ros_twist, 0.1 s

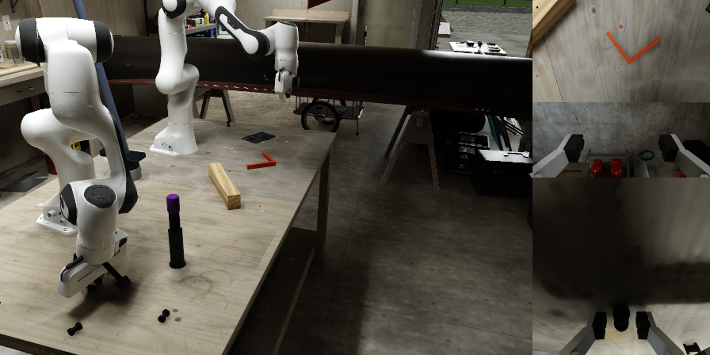R 315 -666 782, -26 4 -97, -15 -99 0, 31. L 569 283 1072, 0 0 -100, 0 100 0, 80. Camera 1007 -1458 1511, -26 88 -40, 96 29 2

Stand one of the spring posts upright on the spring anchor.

right_twist: {linear: {x: 0.003, y: 0.000, z: -0.013}, angular: {x: 0.00, y: 0.00, z: 0.00}}
right_gripper: {position: 0.031}
left_twist: {linear: {x: 0.000, y: 0.000, z: 0.000}, angular: {x: 0.00, y: 0.00, z: 0.00}}
left_gripper: {position: 0.080}
